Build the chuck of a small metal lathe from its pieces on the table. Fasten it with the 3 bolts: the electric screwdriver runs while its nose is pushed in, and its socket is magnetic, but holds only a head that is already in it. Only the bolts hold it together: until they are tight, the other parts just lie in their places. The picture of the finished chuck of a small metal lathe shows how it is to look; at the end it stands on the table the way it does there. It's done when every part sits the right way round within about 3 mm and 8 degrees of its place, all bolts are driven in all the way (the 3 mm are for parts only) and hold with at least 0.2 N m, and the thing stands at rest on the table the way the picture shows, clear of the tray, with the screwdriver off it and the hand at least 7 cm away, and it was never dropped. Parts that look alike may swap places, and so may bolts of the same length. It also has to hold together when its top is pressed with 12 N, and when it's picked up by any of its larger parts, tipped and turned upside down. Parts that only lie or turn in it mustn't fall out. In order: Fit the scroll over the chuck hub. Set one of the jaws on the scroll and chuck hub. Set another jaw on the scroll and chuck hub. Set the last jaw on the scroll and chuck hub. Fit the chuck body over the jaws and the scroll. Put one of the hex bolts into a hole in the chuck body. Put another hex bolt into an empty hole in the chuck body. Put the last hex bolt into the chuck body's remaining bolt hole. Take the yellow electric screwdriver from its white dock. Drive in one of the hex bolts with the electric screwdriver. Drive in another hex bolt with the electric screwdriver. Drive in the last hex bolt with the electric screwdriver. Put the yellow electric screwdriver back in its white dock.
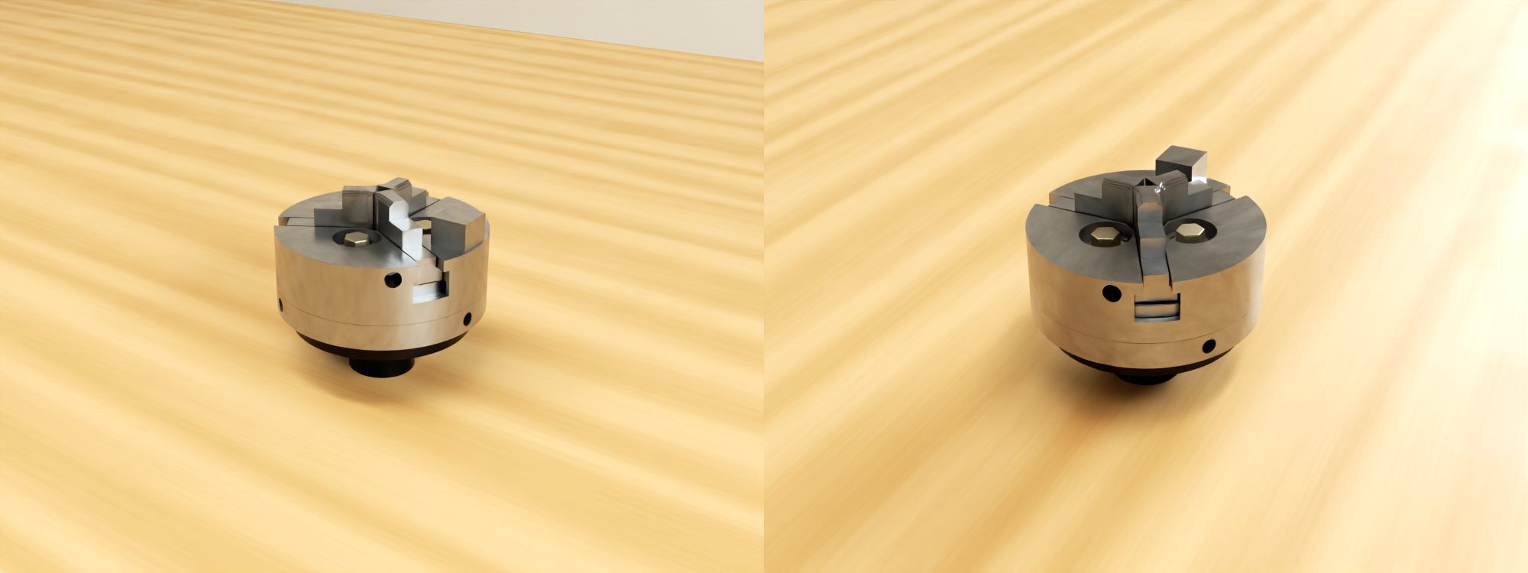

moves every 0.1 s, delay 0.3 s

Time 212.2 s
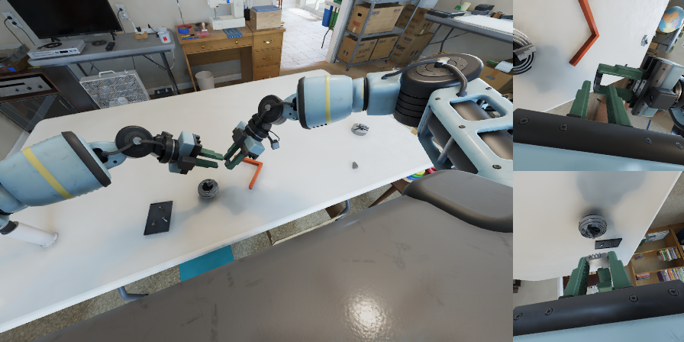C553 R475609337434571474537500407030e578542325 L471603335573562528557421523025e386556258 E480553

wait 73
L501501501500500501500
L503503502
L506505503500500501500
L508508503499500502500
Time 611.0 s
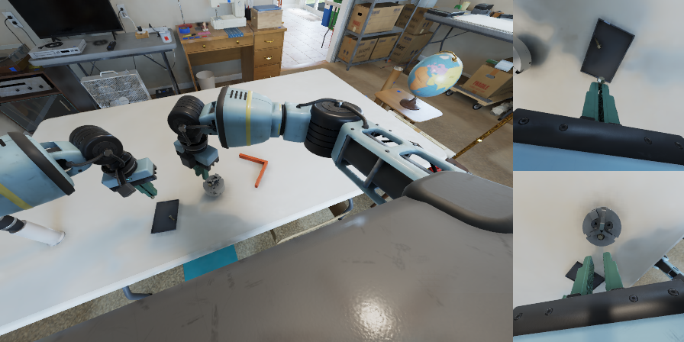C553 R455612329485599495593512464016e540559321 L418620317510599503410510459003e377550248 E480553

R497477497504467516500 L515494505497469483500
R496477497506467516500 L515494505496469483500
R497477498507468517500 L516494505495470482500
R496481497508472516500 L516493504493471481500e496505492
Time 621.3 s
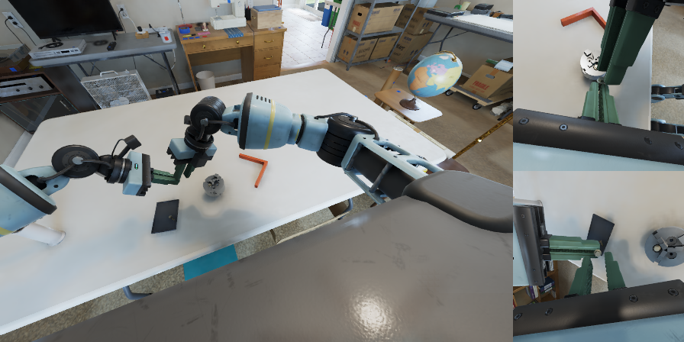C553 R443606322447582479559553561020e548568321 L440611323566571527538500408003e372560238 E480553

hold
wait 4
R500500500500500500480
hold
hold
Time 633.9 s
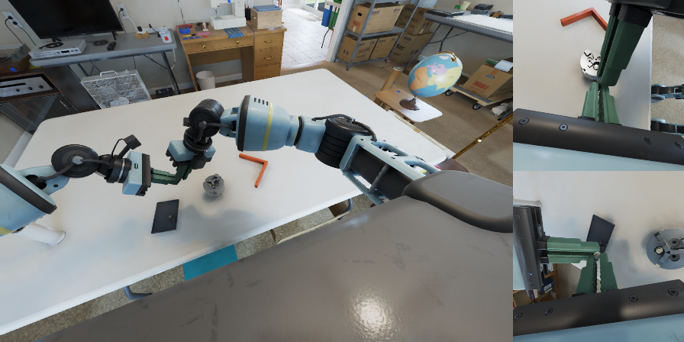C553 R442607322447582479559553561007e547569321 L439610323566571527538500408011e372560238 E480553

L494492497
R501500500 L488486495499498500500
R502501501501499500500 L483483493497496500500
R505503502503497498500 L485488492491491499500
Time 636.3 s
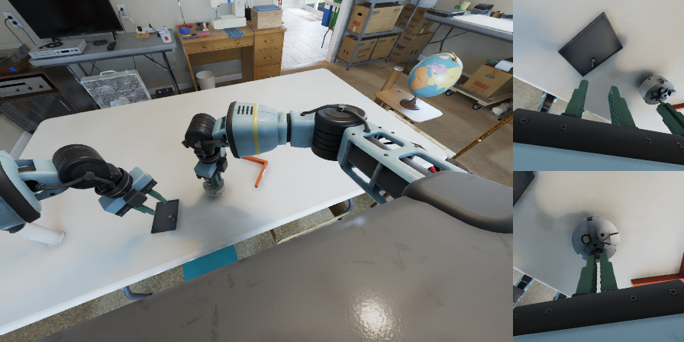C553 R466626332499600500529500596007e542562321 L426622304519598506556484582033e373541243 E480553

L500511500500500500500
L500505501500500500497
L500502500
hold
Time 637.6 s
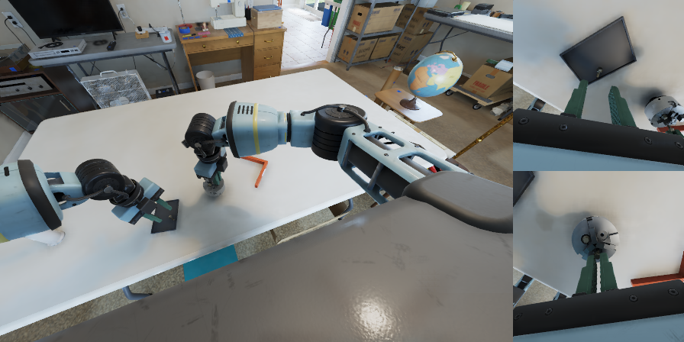C553 R466626332499600500529500596007e542562321 L426631304518598506550486585034e374546244 E480553

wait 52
R500501500
R500502500
R500504500
R500504500
R500504500
R500503500
R500503499
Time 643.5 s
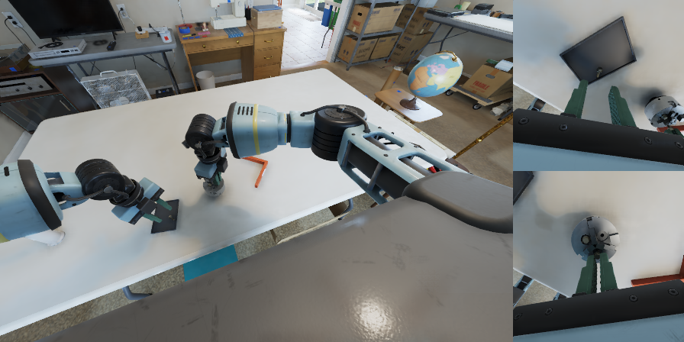C553 R466627332499600500529500596007e542563321 L426631304518598506550486585034e374546244 E480553

R500503499
R500504500
hold
R500502500
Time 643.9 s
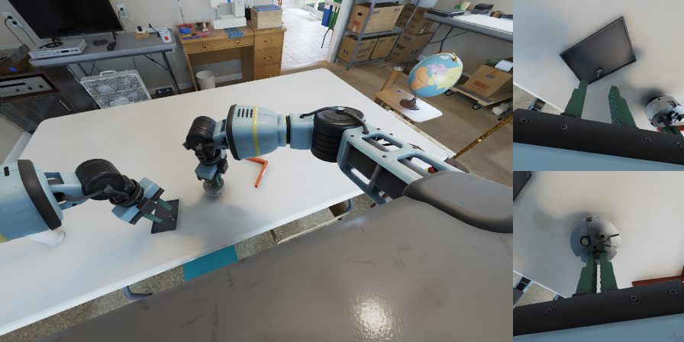C553 R466629332499600500529500596007e542563321 L426631304518598506550486585034e374546244 E480553

hold
hold
hold
hold
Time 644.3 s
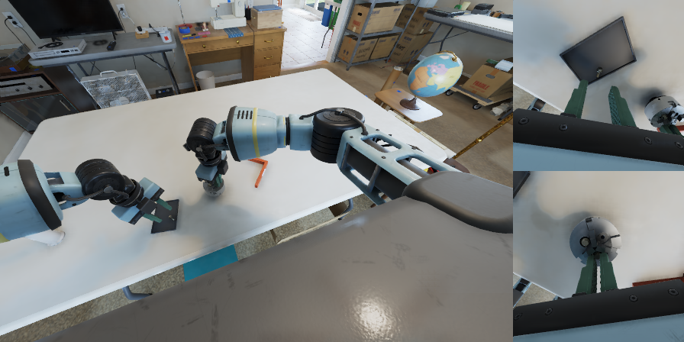C553 R466630332499600500529500596007e542564321 L426631304518598506550486585034e374546244 E480553

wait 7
R500500500500500500514
hold
R500499500500500500505
R500495500
R500488500
R500481500
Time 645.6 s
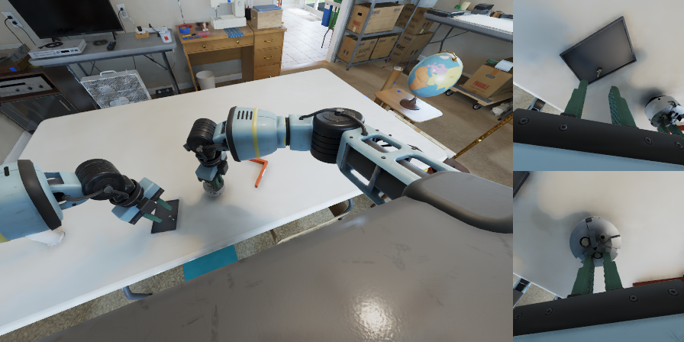C553 R466630332499600500529500596020e542564321 L426631304518598506550486585034e374546244 E480553

R500478500
R500483499
R500490499
hold
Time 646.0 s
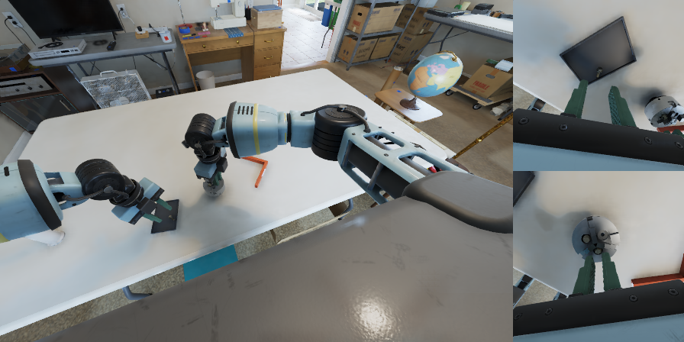C553 R466624332499600500529500596013e542560322 L426631304518598506550486585034e374546244 E480553

hold
hold
R500500500
hold
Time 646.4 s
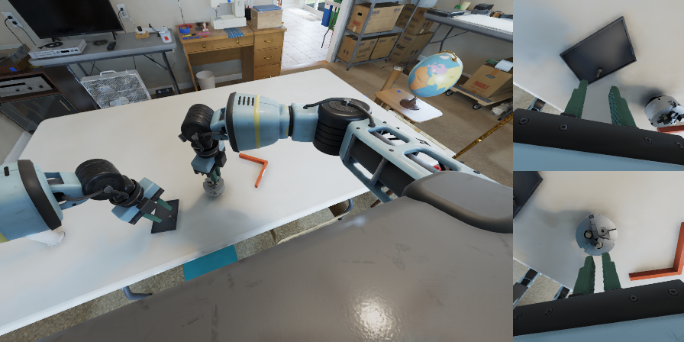C553 R466620332499600500529500596013e543559322 L426631304518598506550486585034e374546244 E480553

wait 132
L500502500500500500494
L501505500
L502510500500501500480
L503516500
L504519501500501500497
L503518501
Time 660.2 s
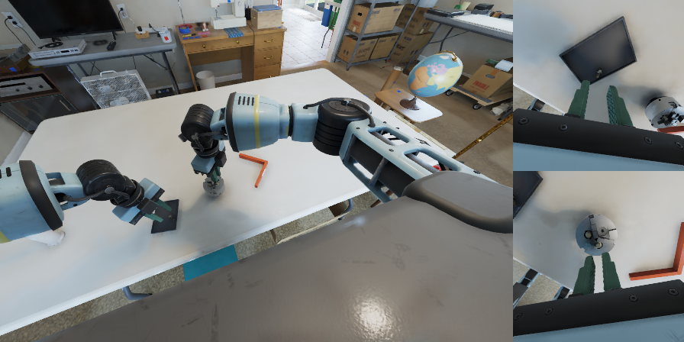C553 R466620332499600500529500596013e542559322 L426633304518598506550486585021e375547245 E480553

L502514500
L502511500e504503504
L501509500
L501506501
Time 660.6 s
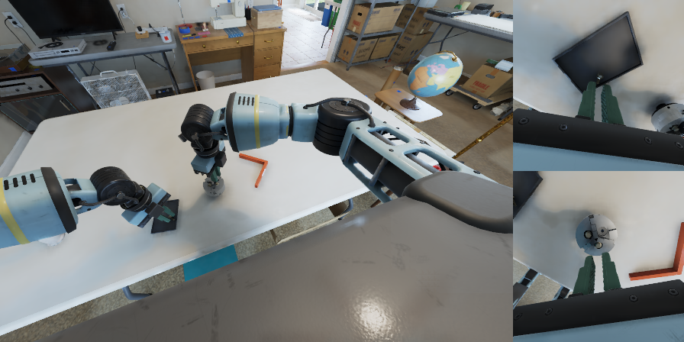C553 R466620332499600500529500596013e542559322 L428640304518598505552486585011e376551247 E480553

L501504500
hold
hold
hold
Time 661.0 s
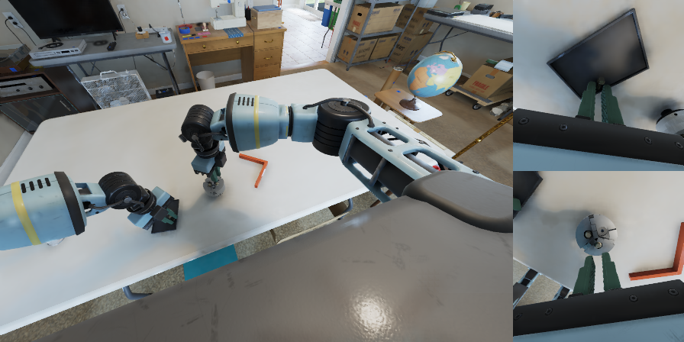C553 R466621332499600500529500596013e542559322 L428644305518598505552486585011e377553248 E480553

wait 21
L500500500500500500489
hold
hold
hold
hold
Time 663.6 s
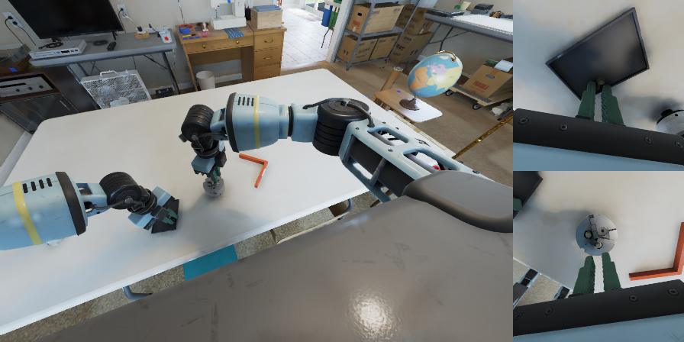C553 R466621332499600500529500596013e542559322 L428644305518598505552486585004e377553248 E480553

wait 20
L500499500
L500495500
L500489499
L499480499
R500499500500498500500 L499472500
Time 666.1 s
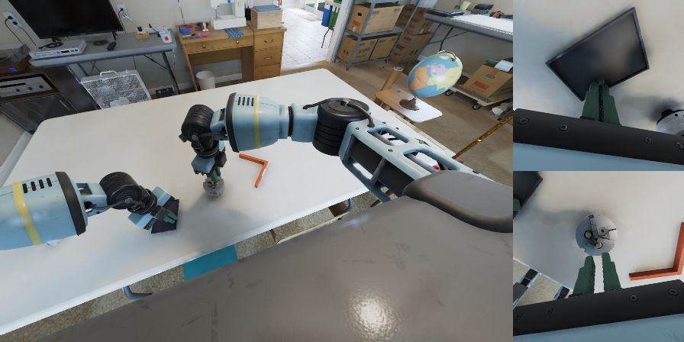C553 R466621332499600500529500596013e542559322 L428644305518598505552486585003e377552248 E480553

R499497500500495501500 L500466501500502500500
R497494499500490503500 L502465502501504500500
R495490497499481505500 L503469503502509499500
R493485495499473506505 L503476504504514497500e497489495
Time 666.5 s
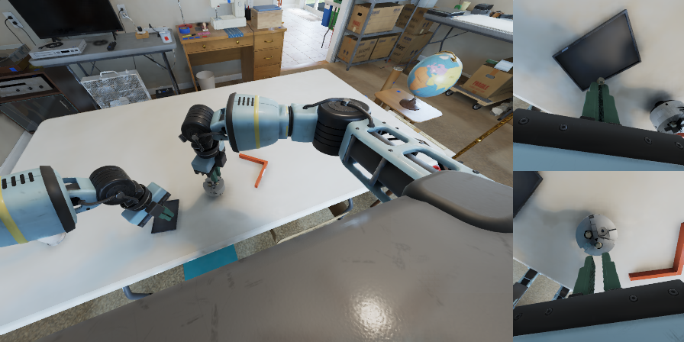C553 R466620332499600500527500596013e543559322 L428634304518598506552486584003e375547246 E480553

R492481494500468507500 L504482505507520496500
R490480494501466508503 L505487506510526495500
R490481494502465509500 L506492506512530495500
R491480495503464510500 L507493507513532495500
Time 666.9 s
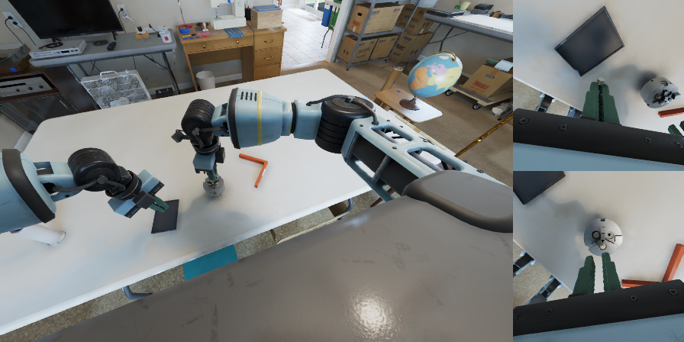C553 R463615331491600498495502600018e544557323 L429622306522597507565480574003e373542244 E480553

R491480495504464510500 L508494507515532496500
R491480495505465510500 L508494507516532496500
R491480494506465511500 L508495507517532496500e497507495
R491480494507465511503 L508494508519531496500
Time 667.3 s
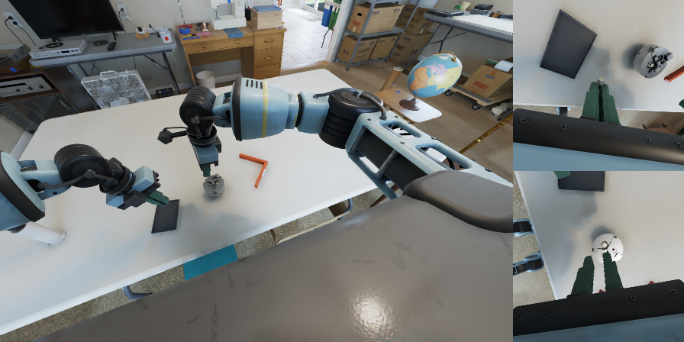C553 R459606328480598494445494583016e547554324 L432618309533593512588465533003e372545241 E480553

R491480495509466511500 L507494507520530497500
R491481494509468512500 L507494507520529498500
R491487494508471511500 L508495507521529499500
R490495495507477508500 L508495508522529499500
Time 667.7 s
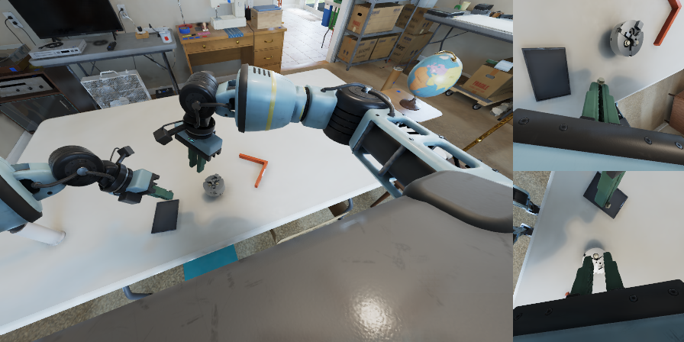C553 R455597325469594490413476543019e549553324 L436615312546587518588458479003e371549238 E480553

R488505495505484506500 L507495508523528499500
R488514495503491503504 L506495507524526499500
R489520497 L506495506522523500500
R490519498501499501497 L505495505518518500500
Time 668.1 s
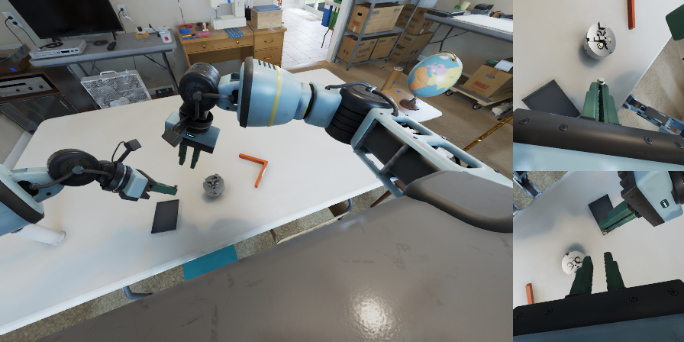C553 R451593323460591486408460503019e548554324 L439612315557579523568471432003e370555237 E480553

R494514498 L503496503513512500500
R497508499500501500500 L501498502508507500500e500500499
L501499501
hold
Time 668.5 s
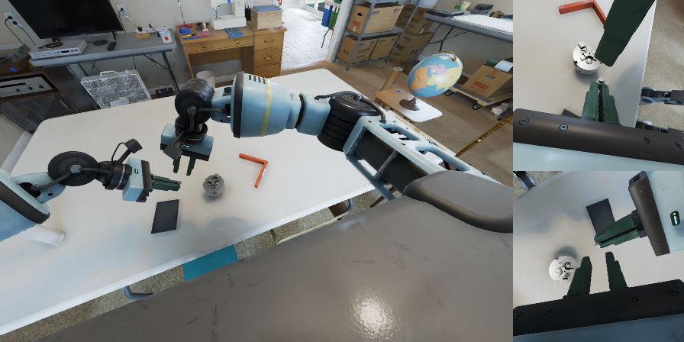C553 R446601322459590486409458497020e545558323 L441610318565572527543495410003e371559235 E480553

hold
hold
R500500500
hold
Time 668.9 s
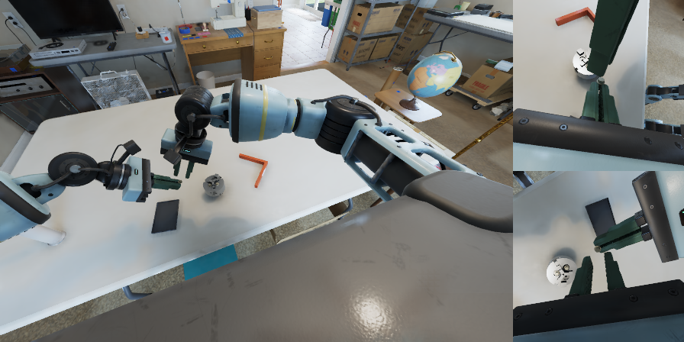C553 R446602322459590486409458498020e545559323 L442610318566570527539500408003e371559235 E480553

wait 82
R500501500
R499503499499499501500
R497506499498499501500
R495509499498499501500
R495510498
R496509498
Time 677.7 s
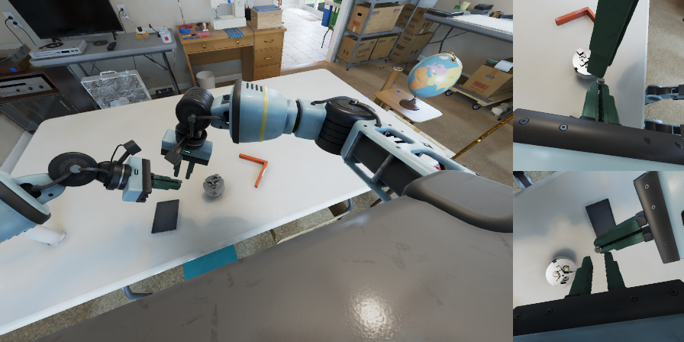C553 R445603321458589485410457497020e545560323 L442610318566570527539500408003e371559235 E480553

R498505499
hold
hold
hold
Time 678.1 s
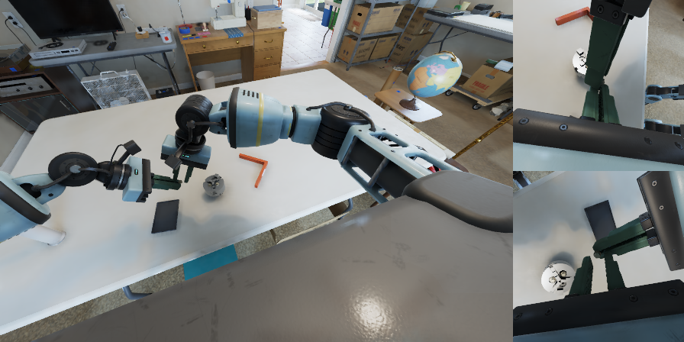C553 R443607321458589484410457497020e543562322 L442610318566570527539500408003e371559235 E480553

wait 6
R499501499
hold
hold
hold
R500501500500500500480
hold
R500500500
hold
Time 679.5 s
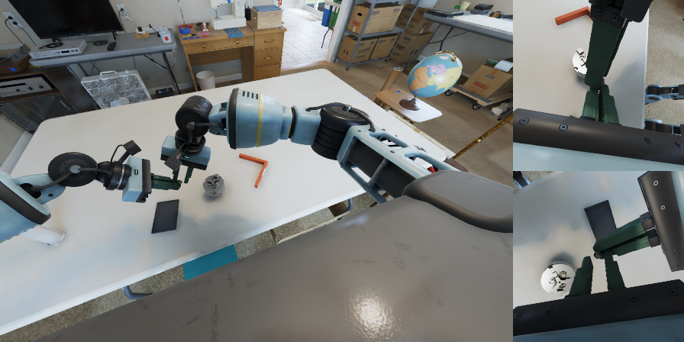C553 R443607321458589484410457497017e543562322 L442610318566570527539500408003e371559235 E480553

hold
hold
hold
hold
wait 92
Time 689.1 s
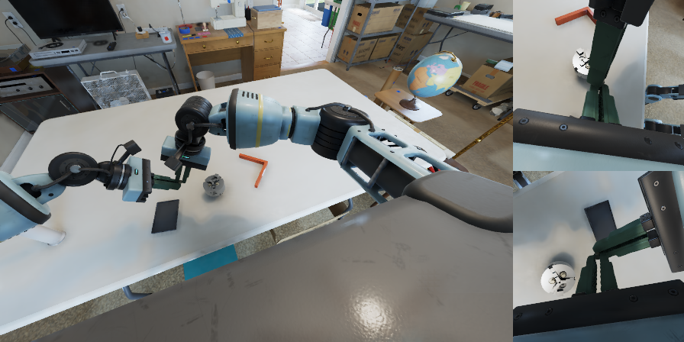C553 R443607320458589484410457497007e543562322 L442610318566570527539500408003e371559235 E480553

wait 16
L500500500500501500514
L500500500500501500508
L500500500500500500500
hold
L500499500500500500506
L496496498
